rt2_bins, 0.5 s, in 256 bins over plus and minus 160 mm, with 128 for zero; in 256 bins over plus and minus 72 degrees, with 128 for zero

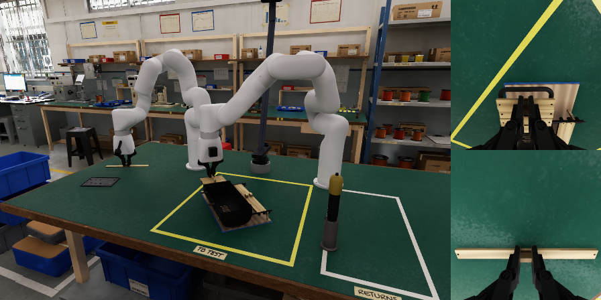R 197 -690 32, 0 1 -100, 39 -92 -1, 17. L 300 -135 91, 0 1 -100, -65 76 0, 7. Camera 1280 342 530, -88 -37 -30, -38 92 -2

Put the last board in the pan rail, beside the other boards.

0 129 131 146 128 128 128 255 128 128 128 128 128 128 200
